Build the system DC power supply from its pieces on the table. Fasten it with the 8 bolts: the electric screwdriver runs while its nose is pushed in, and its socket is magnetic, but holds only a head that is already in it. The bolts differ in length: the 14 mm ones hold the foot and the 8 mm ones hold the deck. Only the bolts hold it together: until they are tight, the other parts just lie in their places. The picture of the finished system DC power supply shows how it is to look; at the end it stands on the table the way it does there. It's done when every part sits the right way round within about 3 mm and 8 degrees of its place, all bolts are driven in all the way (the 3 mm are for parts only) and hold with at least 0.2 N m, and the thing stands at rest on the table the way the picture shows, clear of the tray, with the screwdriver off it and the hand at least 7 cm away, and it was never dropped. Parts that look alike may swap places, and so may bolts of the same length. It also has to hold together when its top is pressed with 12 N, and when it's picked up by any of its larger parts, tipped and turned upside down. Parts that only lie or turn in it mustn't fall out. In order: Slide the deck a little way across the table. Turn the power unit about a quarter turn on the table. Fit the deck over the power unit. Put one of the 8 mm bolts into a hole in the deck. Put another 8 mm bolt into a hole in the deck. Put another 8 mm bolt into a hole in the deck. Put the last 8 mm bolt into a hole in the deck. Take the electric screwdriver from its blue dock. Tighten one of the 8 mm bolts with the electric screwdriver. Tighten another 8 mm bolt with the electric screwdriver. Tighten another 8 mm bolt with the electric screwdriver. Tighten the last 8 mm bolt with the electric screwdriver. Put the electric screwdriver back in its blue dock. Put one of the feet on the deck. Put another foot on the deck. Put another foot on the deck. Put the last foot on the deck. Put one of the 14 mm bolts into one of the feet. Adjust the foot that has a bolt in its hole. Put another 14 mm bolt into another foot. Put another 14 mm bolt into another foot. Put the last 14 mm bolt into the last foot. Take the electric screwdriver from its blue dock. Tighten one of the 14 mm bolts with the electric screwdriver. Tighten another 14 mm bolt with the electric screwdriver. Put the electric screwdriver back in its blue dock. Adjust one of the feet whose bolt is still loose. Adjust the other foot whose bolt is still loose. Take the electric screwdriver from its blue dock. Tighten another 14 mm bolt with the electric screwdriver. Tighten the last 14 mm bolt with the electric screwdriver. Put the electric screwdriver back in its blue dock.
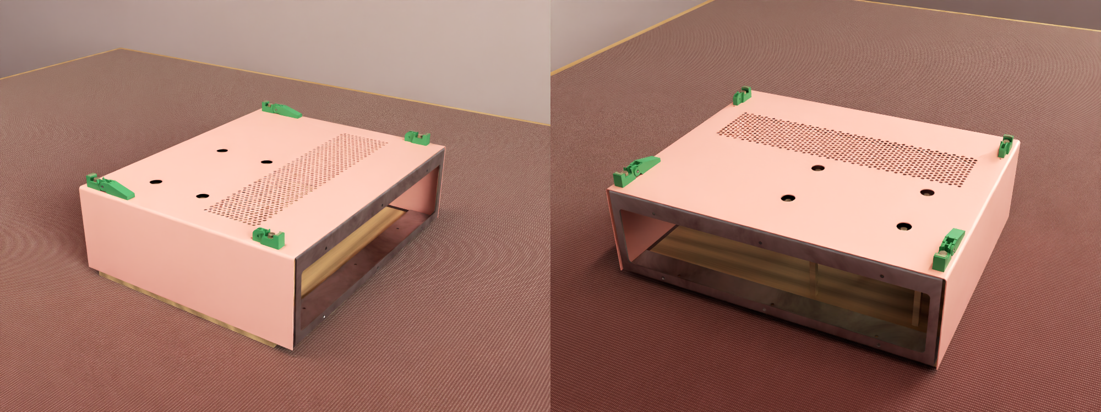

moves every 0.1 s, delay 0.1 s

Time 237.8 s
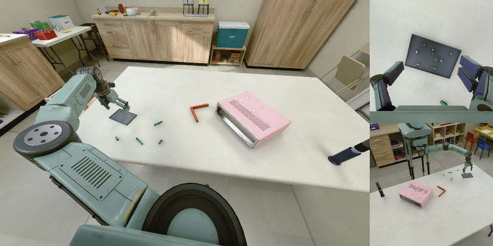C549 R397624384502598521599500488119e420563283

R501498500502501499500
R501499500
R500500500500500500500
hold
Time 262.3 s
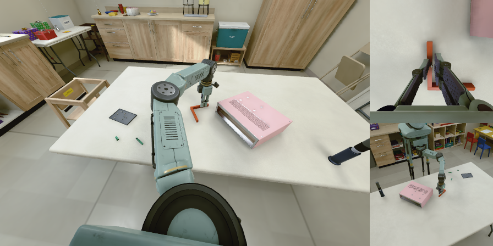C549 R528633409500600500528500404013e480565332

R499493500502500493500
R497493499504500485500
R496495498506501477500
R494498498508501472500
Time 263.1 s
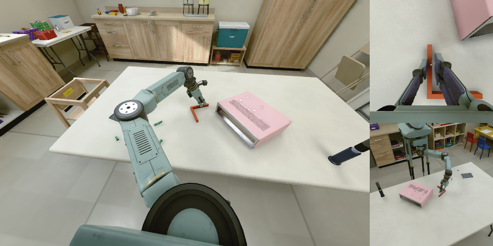C549 R525630408556581516528500404014e446584316

R493503499509500469500
R493504499509500470500
R494504499508500471500
R495504499506500477500
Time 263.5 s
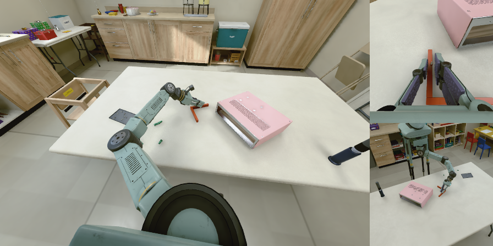C549 R522631407585546525528501404014e442610305

R496504499505500483500
R498502499
hold
R500500500500500499500
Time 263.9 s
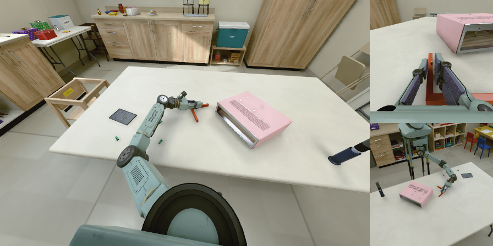C549 R521632407592527527528501404014e445619301

hold
hold
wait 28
R501500500500500500503
R503500500
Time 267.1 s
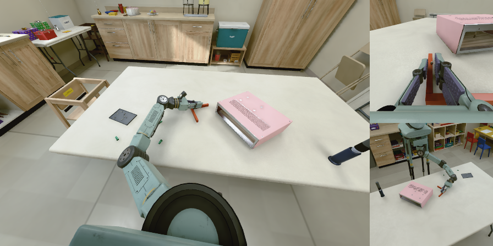C549 R521632407593526527528500404014e445619301

R506501501
R506502501
R505503501500500500496
hold
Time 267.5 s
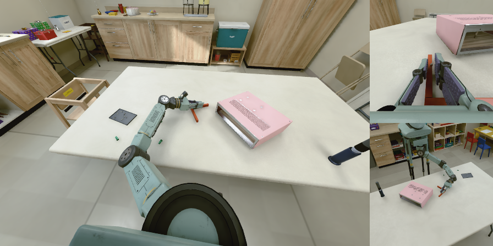C549 R523633407593526527528500404018e446620302

R501501500500500500492
R500501500
R500502500
hold
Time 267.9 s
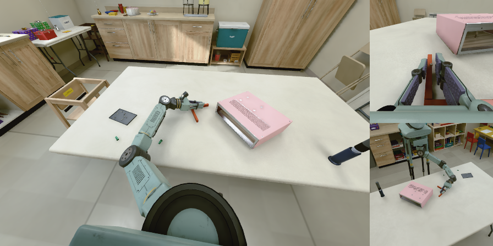C549 R523634407593526527528500404013e447620302

hold
R500501499500500501491
hold
hold
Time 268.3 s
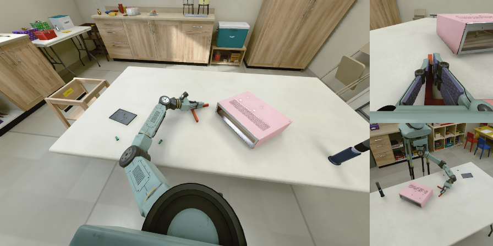C549 R523634407593526527528501404006e446620302

hold
hold
hold
hold
